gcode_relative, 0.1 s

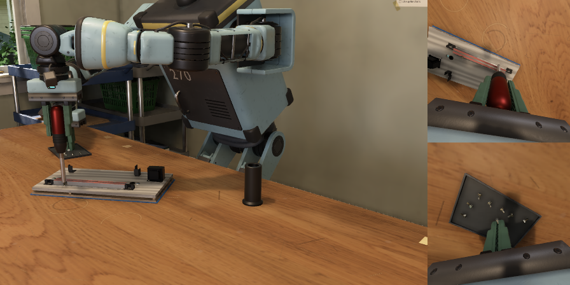R 419 -248 16, -7 -4 -100, 49 -87 0, 2. L 616 77 156, 0 0 -100, 70 -71 0, 33. Base. Camera 1118 1070 409, -69 -67 -26, -69 72 0

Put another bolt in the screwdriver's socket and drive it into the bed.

T1 G91 G1 X-0.6 Y-0.1 Z-0.3 A-0.1 B0.2 C0.0 S2.4
T2 G91 G1 X0.0 Y0.0 Z-0.7 A0.0 B0.0 C0.0 S22.6
